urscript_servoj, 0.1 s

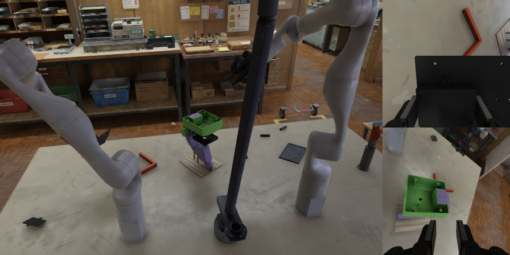R joints -30 14 -31 98 -47 76 141, 436 -121 403, -1 79 -61, 80 37 47, 26. L joints -67 41 -39 89 0 80 35, 392 508 194, -9 -53 -84, -5 -84 54, 64. Camera -644 199 813, 86 -11 -50, -14 -99 -3
servoj([-0.5312, 0.2436, -0.5436, 1.7072, -0.8225, 1.3342, 2.4643]) # right
rq_move(178) # right
servoj([-1.1626, 0.7109, -0.6778, 1.5546, -0.0050, 1.3888, 0.6117]) # left
rq_move(64) # left

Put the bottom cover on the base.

servoj([-0.5672, 0.3022, -0.5450, 1.7906, -0.9762, 1.3310, 2.4627]) # right
servoj([-1.1425, 0.6778, -0.6774, 1.6000, -0.1370, 1.4205, 0.4459]) # left
rq_move(93) # left
